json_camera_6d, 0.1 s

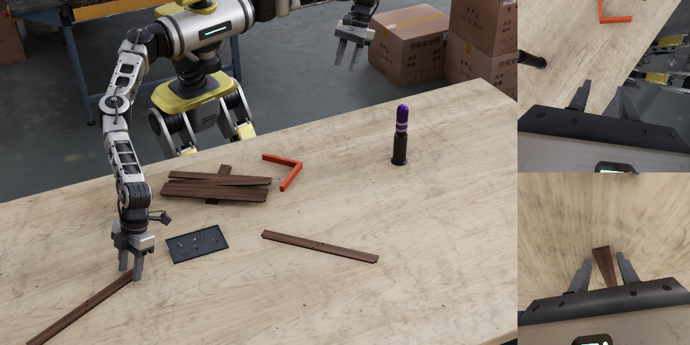R -320 245 1606, -15 91 39, 73 37 -58, 46. L 263 -329 1965, -25 92 30, -69 -39 61, 45. Base. Camera 1139, -7 -81 -59
{"right": {"position": [-0.320, 0.245, 1.606], "rotation": [0.666, -0.197, 0.719, 0.730, 0.366, -0.576], "gripper": 0.046}, "left": {"position": [0.263, -0.329, 1.965], "rotation": [-0.677, 0.061, -0.733, -0.693, -0.387, 0.608], "gripper": 0.045}, "base": [0.000, 0.000, 0.000]}

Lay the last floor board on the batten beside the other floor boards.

{"right": {"position": [-0.320, 0.248, 1.607], "rotation": [0.666, -0.197, 0.720, 0.731, 0.365, -0.577], "gripper": 0.046}, "left": {"position": [0.264, -0.328, 1.965], "rotation": [-0.677, 0.061, -0.733, -0.693, -0.388, 0.608], "gripper": 0.045}, "base": [0.000, 0.000, 0.000]}
